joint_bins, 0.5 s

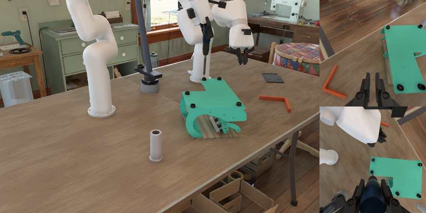R joints 27 -19 25 120 13 57 -13, 315 68 353, 17 31 -94, 87 -49 0, 34. L joints 1 -40 19 162 57 28 -63, 423 196 235, 51 -39 -77, -60 -80 0, 11. Camera 1173 -911 616, -69 58 -43, 64 77 0

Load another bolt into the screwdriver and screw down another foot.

128 128 128 129 128 127 128 56 74 100 159 124 77 166 219 32
